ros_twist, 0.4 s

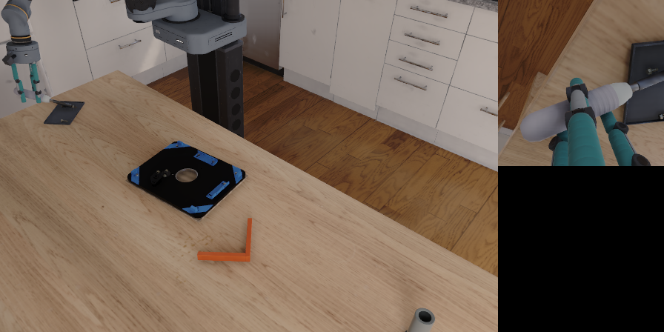R 633 -192 812, 18 10 -98, -95 26 -15, 45. Base. Camera 1112 1354 1651, -56 -53 -64, -68 73 0

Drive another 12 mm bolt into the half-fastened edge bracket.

twist: {linear: {x: -0.007, y: 0.013, z: 0.000}, angular: {x: 0.00, y: 0.00, z: 0.01}}
gripper: {position: 0.030}
cmd_vel: {linear: {x: 0.000, y: 0.000}, angular: {z: 0.000}}
